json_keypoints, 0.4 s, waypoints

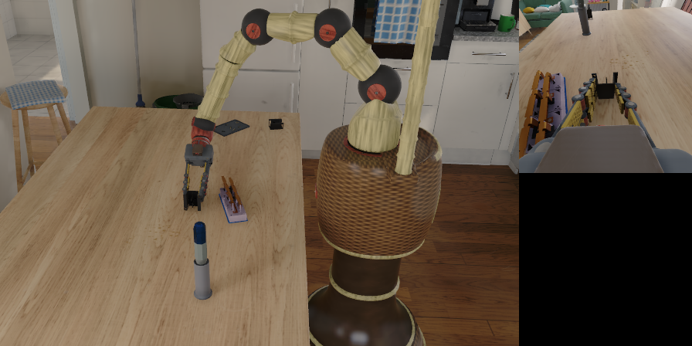R 606 71 49, 1 87 -50, 100 -1 0, 37. Base. Camera 330 1503 944, 4 -87 -49, -100 -5 1
{"arm": {"points": [604.7, -33.6, 108.4, 577.4, 71.0, 49.0, 634.0, 70.3, 48.7]}, "base": [0.0, 0.0, 0.000]}

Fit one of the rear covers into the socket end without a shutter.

{"arm": {"points": [602.1, -15.0, 167.5, 575.5, 74.2, 88.1, 622.7, 75.7, 88.0]}}
